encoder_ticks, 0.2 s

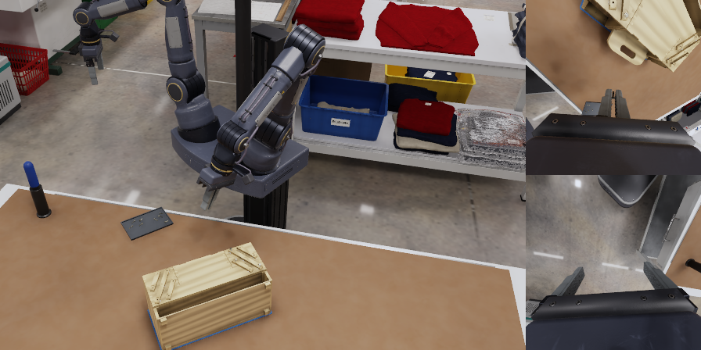R joints 81 -11 28 102 -7 72 -7, 234 -488 312, 0 0 -100, 71 71 0, 110. L joints 14 2 5 123 -14 32 -91, 408 262 226, 36 -15 -92, 93 5 36, 6. Torso joints 506. Base. Camera 1133 1082 1186, -60 -51 -62, -66 75 2
2974,1922,2366,3203,1969,2872,1970,110,2203,2074,2105,3448,1891,2418,1015,6,506,0,0,2048

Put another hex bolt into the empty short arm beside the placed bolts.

2974,1922,2366,3203,1968,2872,1971,110,2297,2084,2047,3372,2095,2507,797,0,506,0,0,2048
